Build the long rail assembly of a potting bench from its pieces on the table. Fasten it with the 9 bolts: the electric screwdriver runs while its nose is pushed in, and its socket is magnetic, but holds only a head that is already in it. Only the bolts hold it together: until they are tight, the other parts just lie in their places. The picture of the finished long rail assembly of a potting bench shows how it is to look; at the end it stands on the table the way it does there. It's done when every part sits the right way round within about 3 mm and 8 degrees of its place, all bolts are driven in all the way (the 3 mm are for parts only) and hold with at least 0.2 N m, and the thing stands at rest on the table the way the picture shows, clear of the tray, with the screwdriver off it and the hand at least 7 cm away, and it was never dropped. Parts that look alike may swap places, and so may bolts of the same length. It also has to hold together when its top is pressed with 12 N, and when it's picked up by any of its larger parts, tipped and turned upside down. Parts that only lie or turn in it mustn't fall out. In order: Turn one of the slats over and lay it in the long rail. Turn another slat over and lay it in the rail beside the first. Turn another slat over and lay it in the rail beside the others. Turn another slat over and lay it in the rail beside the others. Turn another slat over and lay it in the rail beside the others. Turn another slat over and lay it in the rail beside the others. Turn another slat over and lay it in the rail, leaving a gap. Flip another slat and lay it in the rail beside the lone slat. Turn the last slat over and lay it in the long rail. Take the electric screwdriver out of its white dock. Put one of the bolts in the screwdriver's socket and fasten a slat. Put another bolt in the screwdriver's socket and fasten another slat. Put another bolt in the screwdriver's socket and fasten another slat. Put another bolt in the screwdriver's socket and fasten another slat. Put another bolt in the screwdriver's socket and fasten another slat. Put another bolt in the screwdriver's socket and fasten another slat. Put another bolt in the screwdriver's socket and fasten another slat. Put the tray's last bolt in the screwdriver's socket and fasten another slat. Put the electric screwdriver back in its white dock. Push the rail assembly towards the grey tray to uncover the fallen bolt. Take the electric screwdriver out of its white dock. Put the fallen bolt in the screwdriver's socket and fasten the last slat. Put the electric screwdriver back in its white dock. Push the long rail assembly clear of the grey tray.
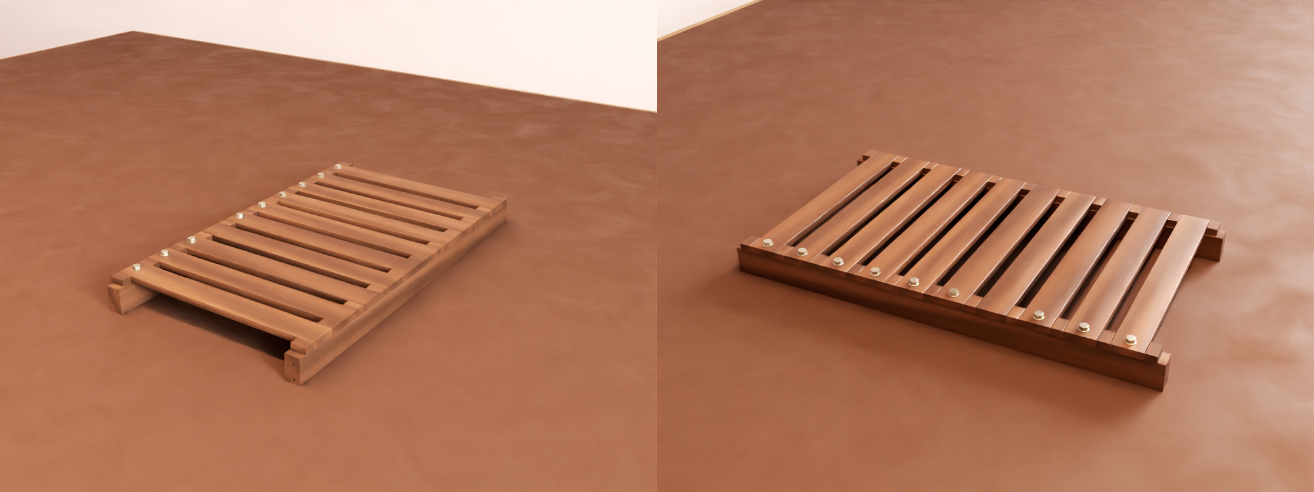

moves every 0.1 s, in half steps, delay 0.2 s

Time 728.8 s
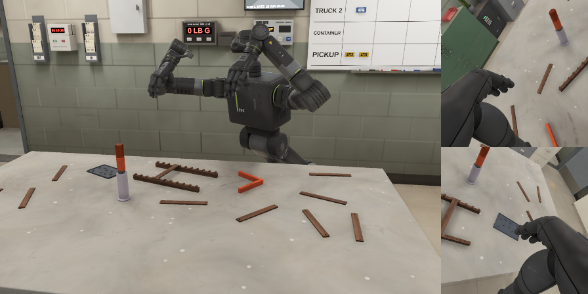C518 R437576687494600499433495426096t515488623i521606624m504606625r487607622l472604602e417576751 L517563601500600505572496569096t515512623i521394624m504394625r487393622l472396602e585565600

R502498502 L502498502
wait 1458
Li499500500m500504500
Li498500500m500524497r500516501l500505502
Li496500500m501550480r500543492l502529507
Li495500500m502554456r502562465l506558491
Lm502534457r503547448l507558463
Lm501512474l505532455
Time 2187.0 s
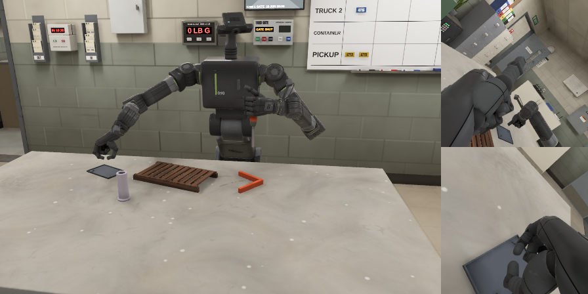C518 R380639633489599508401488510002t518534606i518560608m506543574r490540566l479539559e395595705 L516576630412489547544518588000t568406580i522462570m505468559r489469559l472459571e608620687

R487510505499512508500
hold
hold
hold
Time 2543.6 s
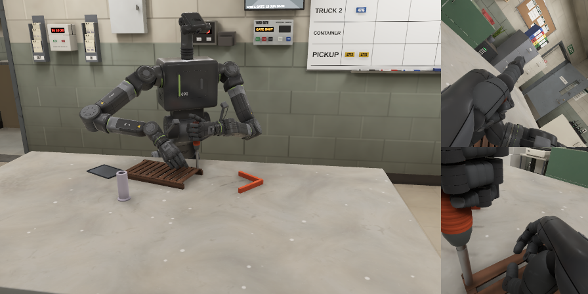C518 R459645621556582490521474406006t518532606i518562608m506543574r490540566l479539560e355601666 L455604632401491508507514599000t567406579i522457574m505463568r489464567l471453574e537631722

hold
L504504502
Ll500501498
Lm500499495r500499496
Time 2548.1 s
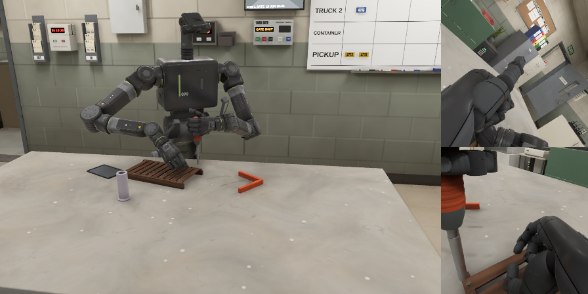C518 R460645620556582490521474406006t517531606i518562608m506543574r490540566l479539560e355602667 L455599632401490508507513599000t568406579i522458574m505464567r489465566l471455573e536630721

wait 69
R500492502 L502484502
R500484502t500499500i500501500 L502466502e522482484
R507480495498496500500 L511462495498498500500e528476481
R514482486496490502500 L524474485498494500500
R524480469493482505500t500498500i499502500 L548480467500490500500
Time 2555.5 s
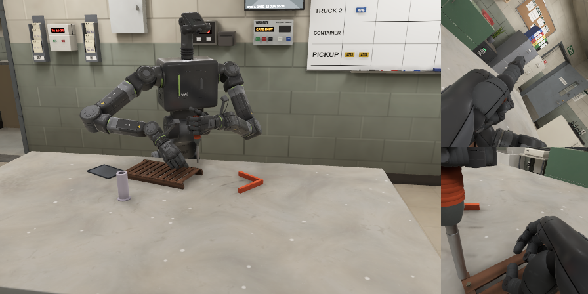C518 R459644620556582490520474406006t518531606i518562608m506543574r490540566l479539560e355601666 L455596632401490508507513599000t568406579i522458574m505464567r489465566l471455573e538629719

R533474456491476509500t500499500 L568474454500486500500
R539468446487472509500t499496500i499504500e537456446 L579468443498482498500
R539466444487470509500t500499500i500501500 L579468441498480498500
R539462442487470509500t500496500i500504500 L579466441500480500500
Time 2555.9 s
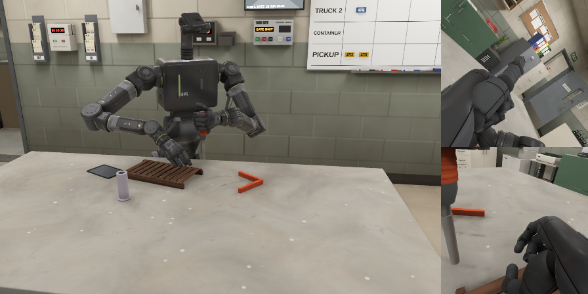C518 R463641614554584493532471410009t518530606i518564608m506543574r490540566l479539560e359597660 L464591625401490502500513599000t568406579i522458574m505464567r489465566l471455573e542625717

R541460444487470509500t500499500i500501500 L579466441500482500500
R541462446487470509500t499495500i499504500 L581468443498482500500
R541462444485470510500t500499500i500501500 L583468443498480500500
R543462443485470510500t499495500i499504500 L583466443500480500500
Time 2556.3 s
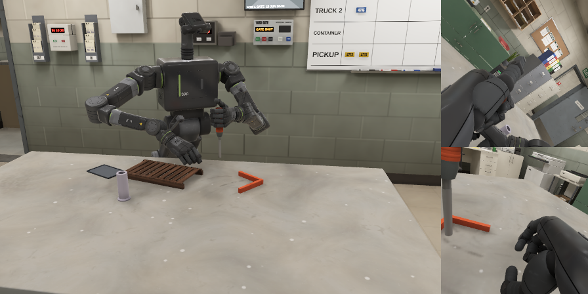C518 R471634600550586496553466422014t517526606i517568608m506543574r490540566l479539560e368586649 L481585611401490488487513598000t568406579i522458574m505464567r489465566l471455573e546620712

R545464447487470509500t500499500i500501500 L581466443500480498500e515460474
R544464449487468509500t499495500i499505500 L579468441498480498500
R544464449485468508500t500499500i500501500 L577468441498480500500
R544464449485470508500t499495500i499505499 L575468440500480500500
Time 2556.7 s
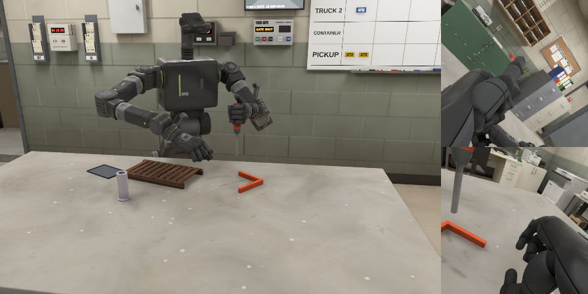C518 R478627586545589498570463439019t517523606i517571608m506543574r490540566l479539560e382579641 L498579597404489475474514595000t568406579i522458574m505464567r489465566l471455573e548613707

R540466450485472508500t500498500i500501499 L575468442500482500500
R533470460487476509500t500496501i500504500 L564472453500484500500
R523478473491482505500t500498500 L544478467500488498500
R512486485496490504500 L524486483500492498500
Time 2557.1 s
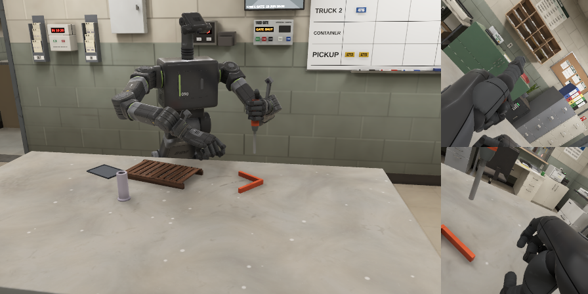C518 R487620573540592499584463460025t516519606i516575607m506543574r490540566l479539560e403580638 L515573583408489463461515591000t568406579i522458574m505464567r489465566l471455573e548604700

hold
L500496502
hold
R498498504498500500500
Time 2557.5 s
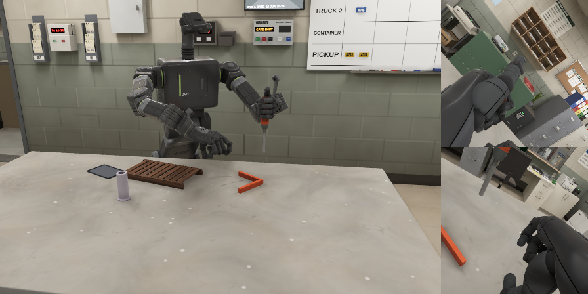C518 R491617569538593499588464469028t516517607i516577608m506543574r490540566l479539560e416576638 L521570578410489458456515589000t568406579i522458574m505464567r489465566l471455573e547600697

hold
hold
hold
hold
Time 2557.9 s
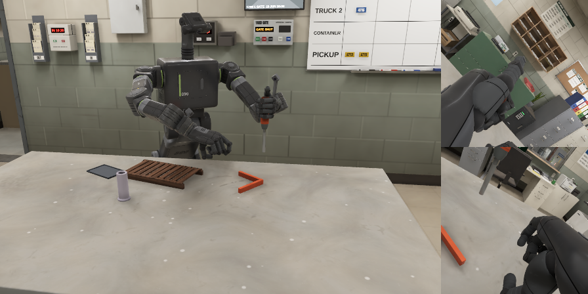C518 R490617568538593498588464469028t516517606i516577608m506543574r490540566l479539560e415576638 L521570578410489457456515589000t568406579i522458574m505464567r489465566l471455573e547600697

B499497494
B498492481
B496486466
R492496501 B494481453
B492477443
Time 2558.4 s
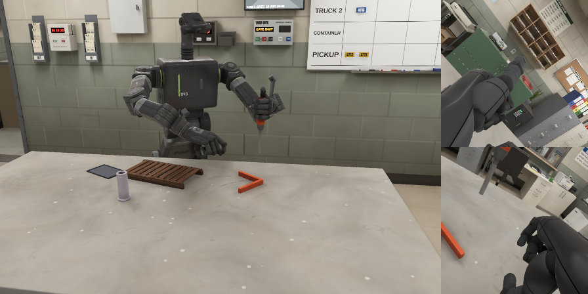C518 R483617567537593497587464466028t516517606i516577608m506543574r490540566l479539560e411576638 L514570576409489461459515590000t568406579i522458574m505464567r489465566l471455573e545600695

B491473435
B490471429
B489470426
B489470426
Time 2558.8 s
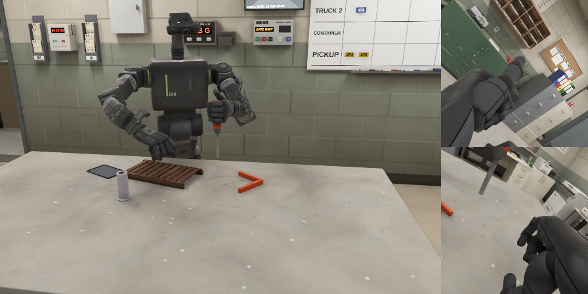C518 R438617565536593490579464451028t516517606i516577608m506543574r490540566l479539560e384576647 L471570568403489478476515596000t568406579i522458573m505464567r489465566l471455573e525600680

B490471429
B491474436
B492478444
B494482455
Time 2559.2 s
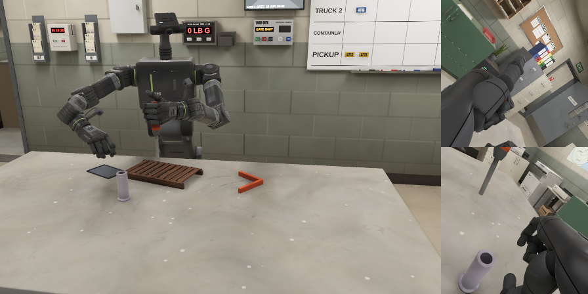C518 R386617573534593483567463435028t516517606i516577608m506543574r490540566l479539560e350576664 L418570569401489499497515599000t568406579i522458573m505464567r489465566l471455573e495600667

B496487468
B498493483
hold
hold
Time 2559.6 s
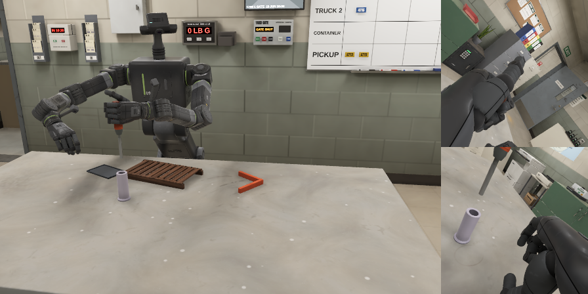C518 R358617582531592479558463428028t516517606i516577608m506543574r490540566l479539560e332576679 L389570574401489511509515598000t567406579i522458573m505464567r489465565l471455573e475600662

hold
hold
Lr500499497
hold
